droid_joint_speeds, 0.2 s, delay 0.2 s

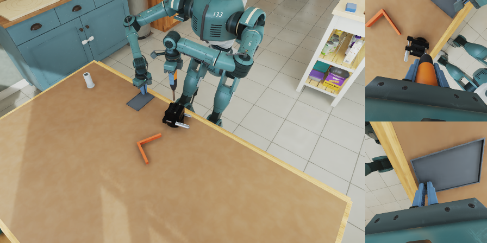R joints 59 47 -84 100 -114 78 -34, 427 -215 21, 0 0 -100, 100 -2 0, 8. L joints 90 21 -79 94 -90 101 4, 451 43 270, 0 0 -100, -94 -35 0, 35. Torso joints 403. Base. Camera 1122 616 1019, -50 -39 -77, -61 79 0

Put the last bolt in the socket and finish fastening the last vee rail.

[0.01, -0.02, 0.00, -0.03, 0.01, 0.01, -0.01, 0.89, 0.00, 0.00, 0.00, 0.01, 0.00, 0.00, 0.00, 0.77, 0.000, 0.000, 0.000, 0.00]
